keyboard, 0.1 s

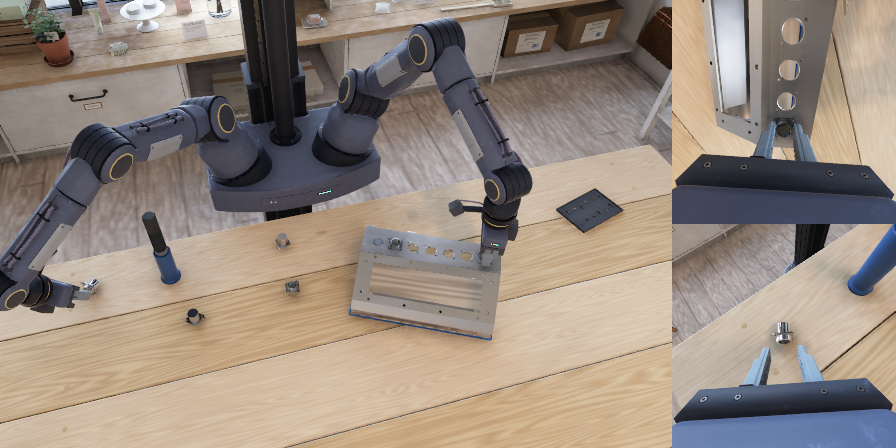R -593 1047 732, 16 83 53, 96 0 -30, 38. L 324 970 774, 1 100 2, 21 -2 98, 24. Base. Camera 1092, 0 75 67, 100 1 0

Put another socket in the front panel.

L> z15
